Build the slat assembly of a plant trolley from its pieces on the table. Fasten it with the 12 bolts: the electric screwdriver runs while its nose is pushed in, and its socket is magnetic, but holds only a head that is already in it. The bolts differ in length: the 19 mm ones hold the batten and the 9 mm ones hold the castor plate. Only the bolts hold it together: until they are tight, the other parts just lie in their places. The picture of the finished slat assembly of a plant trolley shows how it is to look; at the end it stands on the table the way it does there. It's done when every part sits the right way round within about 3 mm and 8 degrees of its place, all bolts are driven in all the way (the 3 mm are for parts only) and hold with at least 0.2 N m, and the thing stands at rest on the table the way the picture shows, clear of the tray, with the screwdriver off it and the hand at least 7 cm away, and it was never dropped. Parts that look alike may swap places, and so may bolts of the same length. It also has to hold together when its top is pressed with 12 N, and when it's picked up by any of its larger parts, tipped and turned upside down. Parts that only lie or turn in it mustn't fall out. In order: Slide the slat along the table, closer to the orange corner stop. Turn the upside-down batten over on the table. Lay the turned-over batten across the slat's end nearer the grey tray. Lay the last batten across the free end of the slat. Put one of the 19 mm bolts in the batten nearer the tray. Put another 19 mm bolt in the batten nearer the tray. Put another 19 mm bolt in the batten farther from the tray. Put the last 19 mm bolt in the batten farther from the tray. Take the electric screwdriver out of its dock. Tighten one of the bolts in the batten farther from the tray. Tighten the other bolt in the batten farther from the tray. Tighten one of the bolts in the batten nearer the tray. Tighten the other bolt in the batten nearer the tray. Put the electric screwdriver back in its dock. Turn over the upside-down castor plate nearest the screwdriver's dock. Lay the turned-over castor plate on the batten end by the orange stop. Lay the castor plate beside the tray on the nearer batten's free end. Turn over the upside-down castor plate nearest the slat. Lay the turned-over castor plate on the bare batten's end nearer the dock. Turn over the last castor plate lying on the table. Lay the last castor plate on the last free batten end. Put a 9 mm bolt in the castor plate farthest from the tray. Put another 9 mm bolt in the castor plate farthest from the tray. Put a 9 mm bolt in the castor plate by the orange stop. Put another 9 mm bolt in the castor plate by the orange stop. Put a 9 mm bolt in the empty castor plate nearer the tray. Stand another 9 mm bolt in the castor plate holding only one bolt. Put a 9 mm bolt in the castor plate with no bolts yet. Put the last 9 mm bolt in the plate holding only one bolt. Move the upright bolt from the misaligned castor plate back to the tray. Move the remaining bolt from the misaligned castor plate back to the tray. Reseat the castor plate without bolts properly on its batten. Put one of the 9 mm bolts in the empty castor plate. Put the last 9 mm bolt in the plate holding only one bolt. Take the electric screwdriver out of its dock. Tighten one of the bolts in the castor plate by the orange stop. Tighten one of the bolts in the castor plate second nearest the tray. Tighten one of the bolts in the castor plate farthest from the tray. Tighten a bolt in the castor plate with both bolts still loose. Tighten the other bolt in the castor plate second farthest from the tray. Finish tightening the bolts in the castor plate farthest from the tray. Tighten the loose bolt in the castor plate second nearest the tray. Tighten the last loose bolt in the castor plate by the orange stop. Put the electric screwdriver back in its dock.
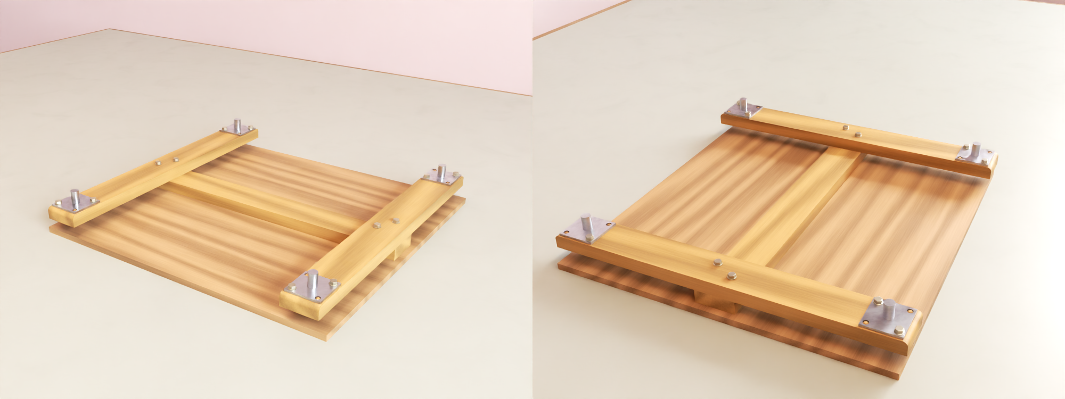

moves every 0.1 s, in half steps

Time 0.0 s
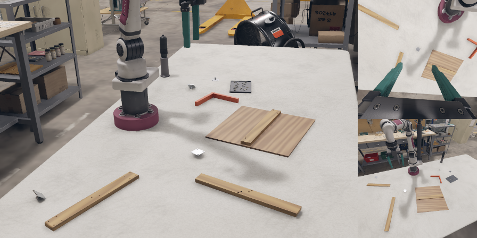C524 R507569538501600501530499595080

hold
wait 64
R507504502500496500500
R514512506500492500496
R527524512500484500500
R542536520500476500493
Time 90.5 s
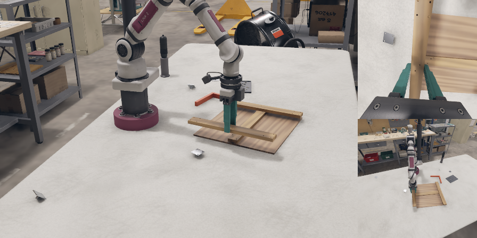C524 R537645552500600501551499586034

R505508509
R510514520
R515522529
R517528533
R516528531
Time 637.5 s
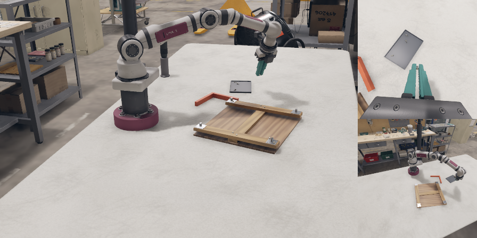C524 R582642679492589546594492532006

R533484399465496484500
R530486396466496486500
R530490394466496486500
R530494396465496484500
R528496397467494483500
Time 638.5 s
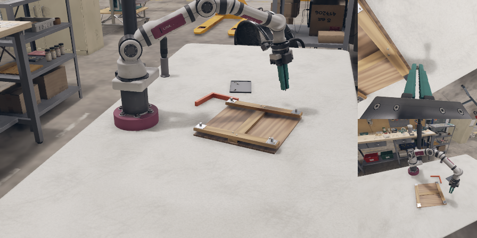C524 R598640624519598492586488549006

R523514407470490486500
R519516421473492488500
R514516443479492492500
R509514463486494494500
R505508482
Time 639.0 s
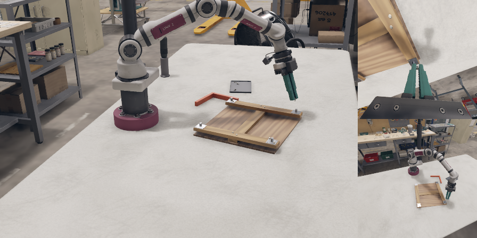C524 R602644608528593476582491557006

hold
hold
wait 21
R500502500
R499506498499500503500
R497512499
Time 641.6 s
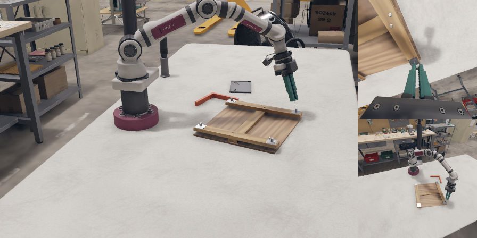C524 R602645608527593475582492557006

R497520499497500503500
R497524499497500503500
R497524499497500505500
R500520500
R500516500
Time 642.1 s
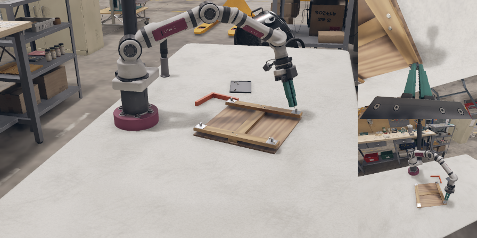C524 R602650607524593473582495557006

R500510500
R500506500
R500506500
hold
R500504500
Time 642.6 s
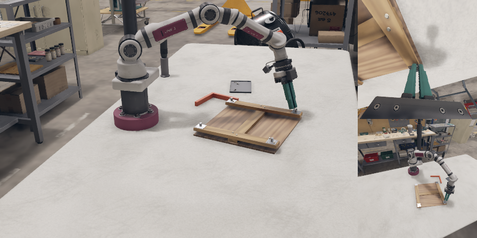C524 R602652607524593473582495557006

hold
R500502500
R502502499
hold
R500502500
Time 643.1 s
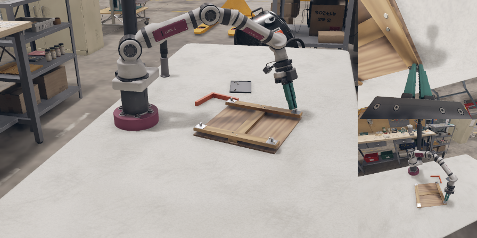C524 R602652607524593473582495557006

hold
R498502501
R498502501
R500502500
hold
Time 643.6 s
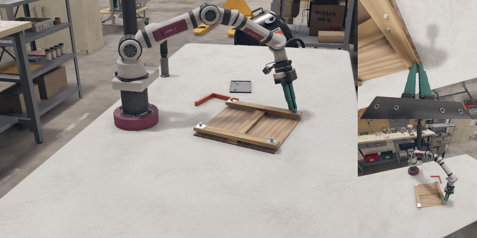C524 R602653607524593473582495557006

hold
hold
R500500500
hold
R500500500500500500514
R500500500500500500504
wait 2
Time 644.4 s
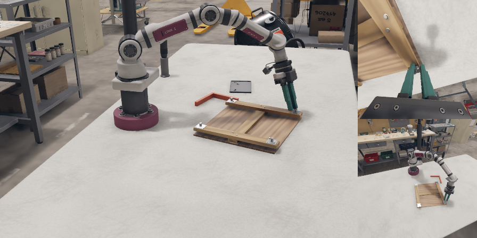C524 R602653607524593473582495557010

hold
hold
hold
hold
hold
